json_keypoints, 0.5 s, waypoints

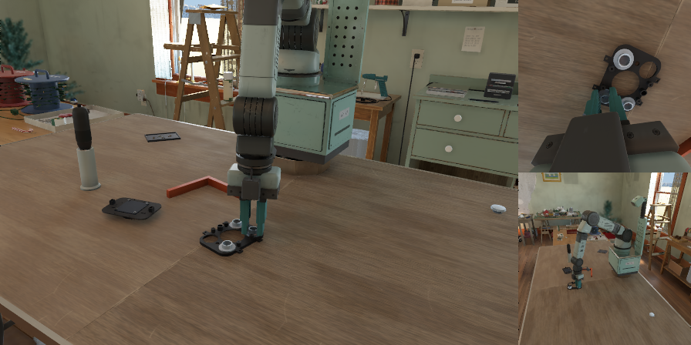R 435 118 24, 2 1 -100, 39 -92 0, 19. Camera 1023 478 414, -80 -48 -37, -52 85 3
{"arm": {"points": [432.8, 115.9, 144.4, 427.9, 135.6, 24.5, 443.1, 99.5, 24.3]}}

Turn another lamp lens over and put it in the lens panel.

{"arm": {"points": [442.8, 119.5, 141.7, 430.0, 133.6, 22.0, 443.4, 101.7, 21.8]}}
